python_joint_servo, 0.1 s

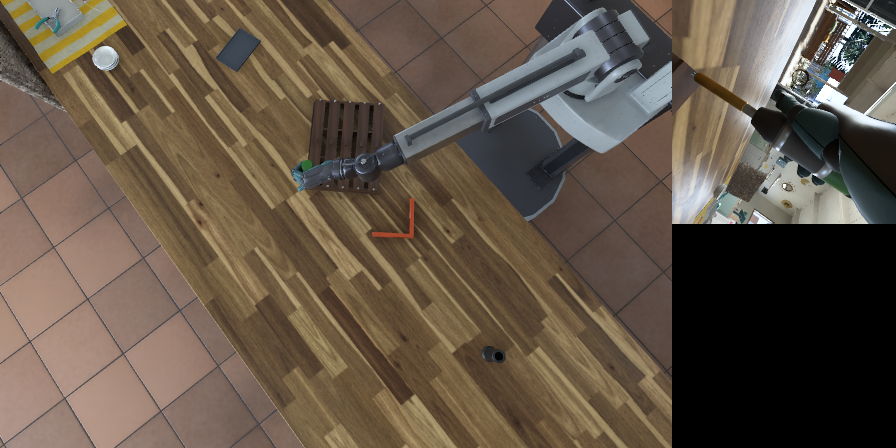R joints 14 77 209 -81 -26 1, 842 -324 168, 19 -95 -26, 97 22 -11, 0, tips 65 96 78, 21 43 87, 5 34 82, -11 34 77, -28 41 73. Torso joints 663. Base. Camera 1005 122 1434, -11 -17 -98, -79 61 -2
arm.servo_j([0.244, 1.342, 0.209, -1.406, -0.455, 0.023])
arm.gripper.move(0.000)
arm.move_thumb(0.065, 0.096, 0.078)
arm.move_index(0.021, 0.043, 0.087)
arm.move_middle(0.005, 0.034, 0.082)
arm.move_ring(-0.011, 0.034, 0.077)
arm.move_little(-0.028, 0.041, 0.073)
torso.move(0.663)
base.move(0.000, 0.000, 0.000)

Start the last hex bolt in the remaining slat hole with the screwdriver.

arm.servo_j([0.246, 1.337, 0.209, -1.407, -0.451, 0.028])
arm.move_thumb(0.065, 0.095, 0.079)
arm.move_index(0.021, 0.040, 0.081)
arm.move_middle(0.005, 0.034, 0.074)
arm.move_ring(-0.011, 0.034, 0.072)
arm.move_little(-0.027, 0.041, 0.072)
